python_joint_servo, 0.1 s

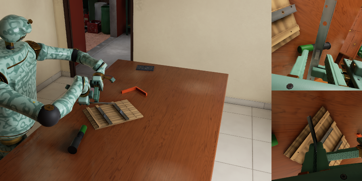R joints 86 23 -84 105 102 -70 -80, 450 64 149, 0 57 -82, 0 82 57, 3. L joints 73 49 -69 104 125 -66 -120, 494 88 156, 0 -77 -64, -1 -64 77, 36. Torso joints 260. Base. Camera 792 -1332 937, -5 89 -45, 100 6 1
right.servo_j([1.507, 0.394, -1.458, 1.838, 1.779, -1.227, -1.400])
right.gripper.move(0.003)
left.servo_j([1.278, 0.847, -1.209, 1.822, 2.183, -1.148, -2.101])
left.gripper.move(0.036)
torso.move(0.260)
base.move(0.000, 0.000, 0.000)

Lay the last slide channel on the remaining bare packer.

right.gripper.move(0.000)
left.servo_j([1.274, 0.837, -1.212, 1.820, 2.168, -1.140, -2.096])
